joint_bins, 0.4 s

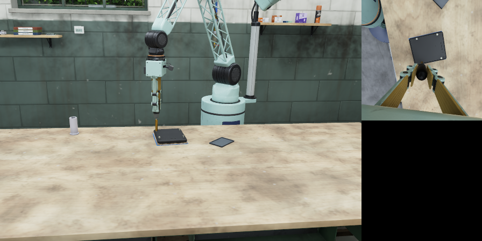R joints 62 23 122 0 35 55, 307 -532 164, 0 0 -100, 89 -45 0, 33. Torso joints 11. Base. Camera 1873 -915 580, -91 30 -29, 31 95 2

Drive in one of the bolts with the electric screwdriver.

128 128 128 128 128 128 29 128 128 128 128
